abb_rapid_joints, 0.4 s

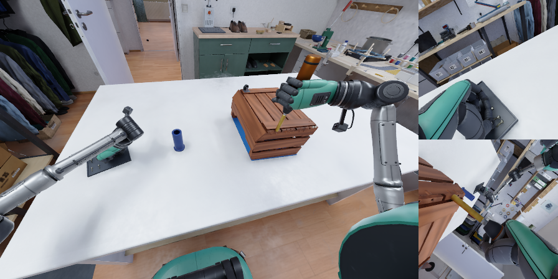R joints 11 39 32 116 105 -76 -134, 503 -323 1038, 95 26 -13, -28 95 -14, 0, tips 34 64 102, 20 39 66, 5 37 67, -9 34 62, -22 32 59. L joints 65 32 -69 83 21 -110 135, 581 259 761, 22 12 -97, 3 -99 -12, 0, tips 18 -39 106, 20 -51 108, 7 -44 64, -10 -42 57, -22 -41 52. Torso joints 198. Base. Head -14 37. Camera 161 -20 1244, 65 -19 -74, -23 -97 4
T_ROB_R: MoveAbsJ [11.3,38.8,32.5,116.2,104.8,-75.9,-134.4], vmax, fine, tool0;
T_ROB_R: g_MoveTo 0.0;
T_ROB_R: Set_thumb [34.5,64.5,102.2];
T_ROB_R: Set_index [20.3,38.8,66.4];
T_ROB_R: Set_middle [5.5,37.3,66.5];
T_ROB_R: Set_ring [-9.4,33.7,61.9];
T_ROB_R: Set_little [-22.3,32.2,59.0];
T_ROB_L: MoveAbsJ [65.1,31.5,-69.3,82.5,21.2,-110.5,135.3], vmax, fine, tool0;
T_ROB_L: g_MoveTo 0.0;
T_ROB_L: Set_thumb [18.1,-38.7,106.0];
T_ROB_L: Set_index [20.0,-51.1,107.7];
T_ROB_L: Set_middle [6.7,-44.0,64.3];
T_ROB_L: Set_ring [-10.4,-41.9,57.4];
T_ROB_L: Set_little [-21.6,-41.2,52.4];
Set_torso [197.8];
Set_base [0.0,0.0,0.0];
Set_head [-13.7,37.3];

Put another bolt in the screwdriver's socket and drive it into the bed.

T_ROB_R: MoveAbsJ [10.9,37.8,32.5,116.1,104.7,-75.7,-135.6], vmax, fine, tool0;
T_ROB_R: Set_thumb [34.1,64.9,102.2];
T_ROB_R: Set_index [20.9,46.6,56.6];
T_ROB_R: Set_middle [5.8,47.2,59.0];
T_ROB_R: Set_ring [-10.7,43.5,54.3];
T_ROB_R: Set_little [-22.3,41.2,46.1];
T_ROB_L: MoveAbsJ [61.1,30.8,-63.7,82.4,16.0,-111.7,132.6], vmax, fine, tool0;
T_ROB_L: Set_thumb [18.5,-42.1,104.1];
T_ROB_L: Set_index [20.0,-47.8,105.3];
T_ROB_L: Set_middle [6.7,-44.0,64.2];
T_ROB_L: Set_ring [-10.5,-42.0,57.3];
T_ROB_L: Set_little [-21.1,-41.1,52.3];
Set_base [0.0,0.1,0.0];
